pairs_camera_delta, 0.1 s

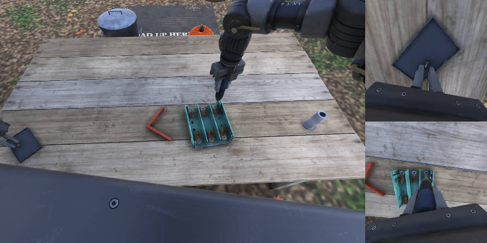R 159 -140 671, 0 50 87, 92 -33 20, 33. L -734 94 716, 0 50 87, -20 85 -49, 13. Base. Head 7 60. Camera 695, 0 -50 -87

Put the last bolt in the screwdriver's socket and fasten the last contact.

R: position x=+1 y=+2 z=+4 rotation rx=+0.0 ry=+0.2 rz=-0.1 grip=-33 | L: position x=+0 y=+0 z=+1 rotation rx=-0.1 ry=+0.0 rz=+0.0 | base forward=+0 left=+0 turn_left=+0.0
